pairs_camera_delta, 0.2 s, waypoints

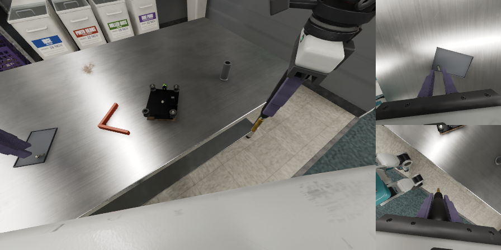R 211 -50 351, 0 56 83, 48 -73 49, 34. L -529 80 449, 3 53 85, -56 -69 46, 25. Camera 482, 0 -56 -83

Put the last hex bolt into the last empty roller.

R: position x=+0 y=+0 z=-1 grip=-10 | L: position x=-13 y=+15 z=+6 rotation rx=-1.8 ry=-3.8 rz=-3.1
